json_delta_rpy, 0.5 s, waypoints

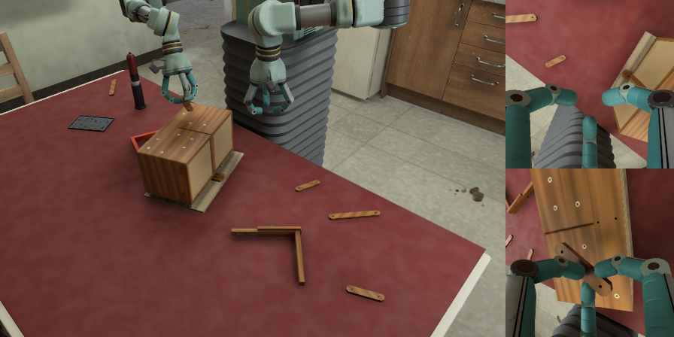R 495 29 220, 17 42 -89, -31 -84 -45, 16, tips 0 -15 129, 15 6 130, -15 6 130. L 450 328 290, -1 0 -100, 97 -25 -1, 34, tips 0 25 132, 21 -13 133, -22 -13 133. Base. Camera 1173 959 835, -57 -54 -61, -68 73 -1

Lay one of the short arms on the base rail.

{"right": {"position": {"x": 2.2, "y": 0.5, "z": -33.3}, "rotation": {"roll": -0.1, "pitch": 0.1, "yaw": 1.3}, "grip": 0.01, "thumb": {"thumb_x": 0.0, "thumb_y": -0.1, "thumb_z": -0.1}, "index": {"index_x": -5.6, "index_y": -1.1, "index_z": -3.1}, "middle": {"middle_x": 5.7, "middle_y": -0.9, "middle_z": -2.8}}, "left": {"position": {"x": -0.1, "y": 0.2, "z": 0.1}, "rotation": {"roll": 0.1, "pitch": 0.0, "yaw": 0.0}, "thumb": {"thumb_x": 0.0, "thumb_y": -0.3, "thumb_z": 0.4}, "index": {"index_x": 0.0, "index_y": 0.0, "index_z": -0.1}, "middle": {"middle_x": 0.2, "middle_y": 0.2, "middle_z": -0.1}}}
